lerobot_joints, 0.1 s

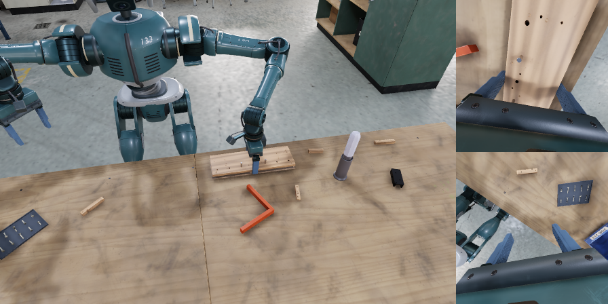R joints 122 65 -105 114 -72 98 -1, 391 -292 262, 1 0 -100, 77 -64 1, 80. L joints 78 74 -97 106 -98 73 -57, 401 383 24, 0 0 -100, -100 0 0, 99. Torso joints 331. Base. Camera 1138 188 819, -70 10 -70, 16 99 -2
{"right_j1.pos": 122.5, "right_j2.pos": 64.8, "right_j3.pos": -104.9, "right_j4.pos": 113.7, "right_j5.pos": -71.7, "right_j6.pos": 97.8, "right_j7.pos": -1.5, "right_grip.pos": 72, "left_j1.pos": 77.9, "left_j2.pos": 74.2, "left_j3.pos": -96.8, "left_j4.pos": 105.7, "left_j5.pos": -98.2, "left_j6.pos": 73.3, "left_j7.pos": -57.3, "left_grip.pos": 90, "t1.pos": 331.0, "forward.pos": 0.0, "left.pos": 0.0, "turn_left.pos": 0.0}

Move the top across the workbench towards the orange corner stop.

{"right_j1.pos": 122.5, "right_j2.pos": 64.8, "right_j3.pos": -104.9, "right_j4.pos": 113.8, "right_j5.pos": -71.7, "right_j6.pos": 97.8, "right_j7.pos": -1.5, "right_grip.pos": 72, "left_j1.pos": 77.7, "left_j2.pos": 74.2, "left_j3.pos": -96.8, "left_j4.pos": 105.8, "left_j5.pos": -98.4, "left_j6.pos": 73.1, "left_j7.pos": -57.1, "left_grip.pos": 81, "t1.pos": 331.2, "forward.pos": -0.1, "left.pos": -0.3, "turn_left.pos": 0.0}
